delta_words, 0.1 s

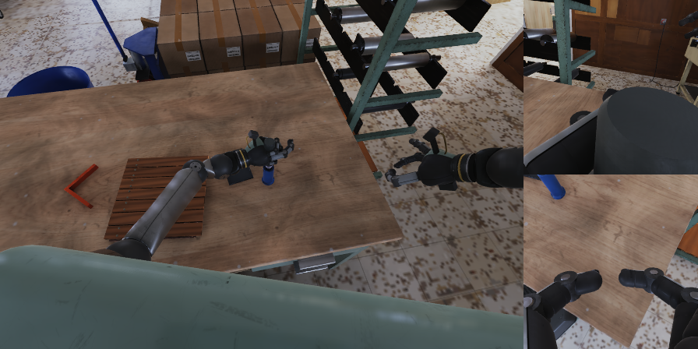R 349 526 336, -45 76 47, 74 2 67, 14, tips 0 -17 129, 23 103 129, 0 15 130, -23 103 129. L 89 583 475, 92 -5 38, 38 -3 -92, 0, tips 0 2 139, 23 32 52, 0 17 77, -23 34 48. Base. Camera 769, 0 86 52, 100 0 0

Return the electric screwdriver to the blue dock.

R right 0t500500500i500501499m500500500 L down 3 tipaway 0t500487495i497459469m503472444r503454471 B500500500
